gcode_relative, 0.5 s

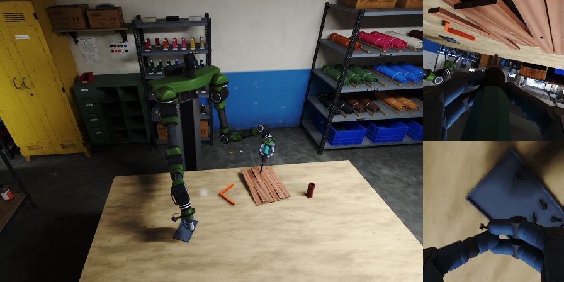R 741 -476 823, 2 -2 -100, -100 6 -2, 0, tips 0 -3 128, 12 3 130, -12 2 130. L 593 252 903, 50 -80 -32, 81 57 -15, 18, tips 0 18 145, 12 -17 146, -12 -17 146. Base. Camera 1522 -848 2000, -68 47 -57, 57 82 -1

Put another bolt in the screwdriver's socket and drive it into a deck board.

T1 G91 G1 X-8.5 Y93.5 Z27.2 A-10.1 B-8.6 C23.7 S0.0
T1 M100 (thumb) 0.0 -3.6 3.1
T1 M100 (index) 0.0 2.9 2.1
T1 M100 (middle) 0.0 1.6 1.1
T2 G91 G1 X0.6 Y-6.1 Z24.5 A2.0 B-1.5 C-0.9 S3.7
